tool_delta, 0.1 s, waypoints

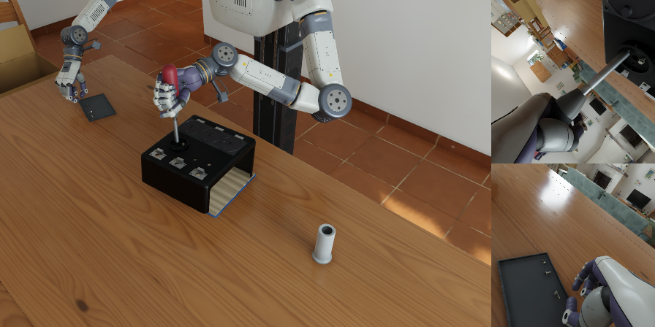R -590 826 1272, 15 98 -10, -34 -4 -94, 3, tips 18 34 106, 18 60 108, 6 43 74, -10 40 66, -21 39 59. L -199 575 839, -21 6 -98, 95 -20 -22, 0, tips 36 -60 104, 20 -34 73, 6 -35 74, -8 -28 70, -20 -27 69. Base. Camera 1611, 0 66 75, 100 0 0

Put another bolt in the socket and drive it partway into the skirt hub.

R500499499500499499499t500500500i500500500m500500500r500500499l500500500 L494501499501500501500t498489493i501490484m501492477r498487478l497486478 B500501500
